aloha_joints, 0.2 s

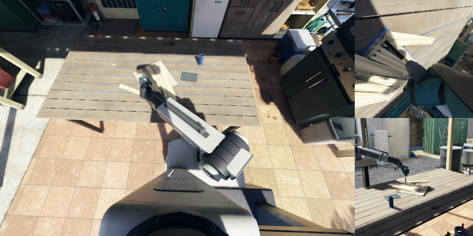R joints -46 74 64 -57 -32 -31, 601 398 150, 87 -37 -32, 21 88 -43, 0, tips 37 65 102, 19 31 73, 5 28 74, -8 26 69, -19 29 65. Torso joints 690. Base. Camera 11 175 884, 36 1 -93, 3 -100 0
[-0.808, 1.284, 0.064, -0.989, -0.552, -0.540, 0.00, 0.037, 0.065, 0.102, 0.019, 0.031, 0.073, 0.005, 0.028, 0.074, -0.008, 0.026, 0.069, -0.019, 0.029, 0.065, 0.690, 0.000, 0.000, 0.000]

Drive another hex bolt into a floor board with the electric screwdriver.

[-0.811, 1.287, 0.063, -0.977, -0.557, -0.555, 0.00, 0.033, 0.071, 0.098, 0.019, 0.030, 0.056, 0.005, 0.028, 0.074, -0.008, 0.027, 0.065, -0.016, 0.029, 0.061, 0.690, 0.000, 0.000, 0.000]
